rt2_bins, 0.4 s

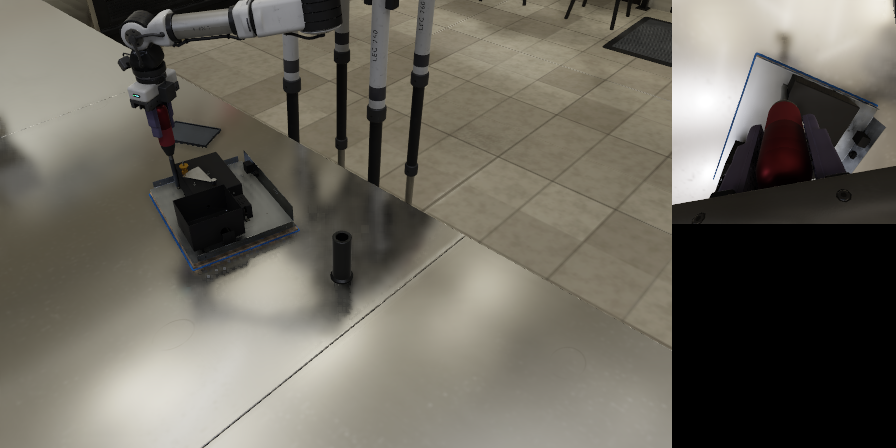R 701 -55 188, -1 0 -100, -98 -21 1, 36. Base. Camera 1404 923 856, -62 -44 -64, -58 82 0

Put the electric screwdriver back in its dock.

0 128 128 131 128 128 128 255 128 128 128
